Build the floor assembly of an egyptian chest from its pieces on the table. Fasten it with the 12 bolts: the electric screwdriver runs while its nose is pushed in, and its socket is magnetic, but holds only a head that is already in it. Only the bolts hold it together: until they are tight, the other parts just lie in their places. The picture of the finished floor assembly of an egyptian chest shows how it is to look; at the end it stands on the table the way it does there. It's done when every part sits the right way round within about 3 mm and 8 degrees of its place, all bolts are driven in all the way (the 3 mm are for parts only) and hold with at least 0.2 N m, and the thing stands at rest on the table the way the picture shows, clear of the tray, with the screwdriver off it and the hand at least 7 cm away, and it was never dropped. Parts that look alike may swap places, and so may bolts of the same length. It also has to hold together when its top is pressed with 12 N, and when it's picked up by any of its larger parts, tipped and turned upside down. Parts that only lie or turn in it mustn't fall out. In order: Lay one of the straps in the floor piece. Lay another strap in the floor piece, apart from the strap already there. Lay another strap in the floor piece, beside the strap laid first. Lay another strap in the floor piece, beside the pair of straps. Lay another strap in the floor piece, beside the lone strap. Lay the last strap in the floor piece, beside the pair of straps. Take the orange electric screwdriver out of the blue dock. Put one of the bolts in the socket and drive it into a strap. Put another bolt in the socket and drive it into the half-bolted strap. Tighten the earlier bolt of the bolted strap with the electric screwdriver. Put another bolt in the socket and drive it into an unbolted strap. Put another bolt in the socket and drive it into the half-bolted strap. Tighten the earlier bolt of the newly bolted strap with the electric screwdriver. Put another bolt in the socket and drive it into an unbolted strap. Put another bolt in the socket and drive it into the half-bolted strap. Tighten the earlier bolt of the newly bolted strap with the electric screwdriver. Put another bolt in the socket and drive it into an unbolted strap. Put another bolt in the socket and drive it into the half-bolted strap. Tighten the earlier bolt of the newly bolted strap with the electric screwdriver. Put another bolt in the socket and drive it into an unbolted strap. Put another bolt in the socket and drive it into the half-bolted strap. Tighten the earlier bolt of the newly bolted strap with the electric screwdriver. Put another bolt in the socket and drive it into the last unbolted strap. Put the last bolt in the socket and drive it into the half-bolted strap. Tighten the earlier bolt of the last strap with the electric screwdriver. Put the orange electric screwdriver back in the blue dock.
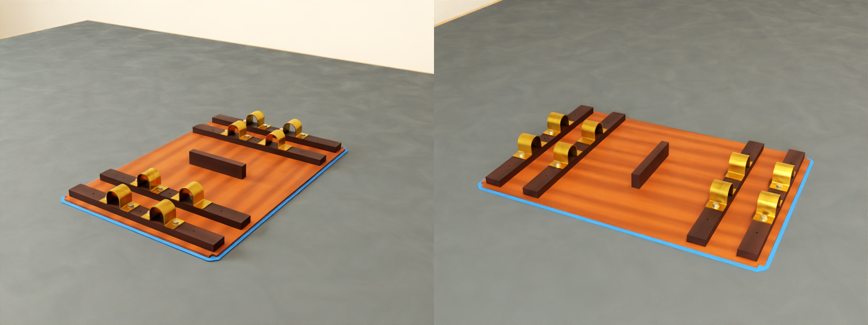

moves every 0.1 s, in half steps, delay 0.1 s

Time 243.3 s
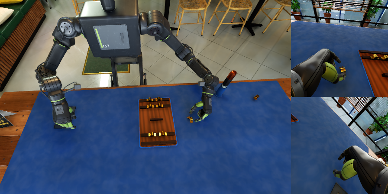C557 R403673323500600500520500402023t516520624i515574626m507543574r490540566l479539559e349660395 L566696338440576475463501593023t515480624i515427625m506457574r490460566l479461559e560669444

L497492500505500487500t500494499i500505499m501500497r500500497l500500498
L492490497509500478500t500499500i500501500m500500499r500500499l500500499
L486488497514500465500t500502500m500500501r500500501l500500501
L483490497520500454500
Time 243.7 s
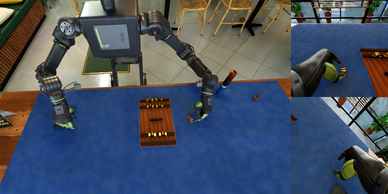C557 R403673323500600500520500402023t516520624i515574626m507543574r490540566l479539559e349660395 L565695338450584479463501593018t515476624i515429625m506457572r490460564l479461558e562667444

L482492495523500448500
L482492492521500450500
L485494493520498454500
L490496496514498465500
